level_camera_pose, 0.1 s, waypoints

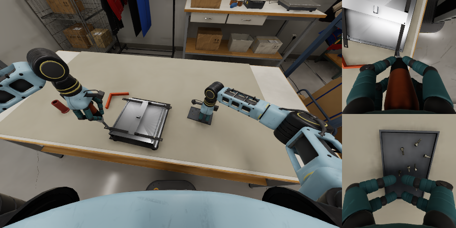R 201 592 388, 0 100 0, 33 0 94, 8, tips 19 -12 109, 19 12 109, -19 12 109, -19 -12 109. L -312 391 266, 1 100 -3, 0 -3 -100, 11, tips 19 14 130, 19 -13 130, -19 -4 129, -19 5 130. Base. Head 0 55. Camera 606, 0 82 57, 100 0 0
R550648347500600500533500594008t500500500i500500500m500500500r500500500 L422598316501600497500497400011t500500500i500500500m500500500r500500500 B500500500 E500500

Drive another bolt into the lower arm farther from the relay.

R550648347500600500533500594007 L422598316502600498500498400000t497484493i509525487m506533472r501468476 E497500
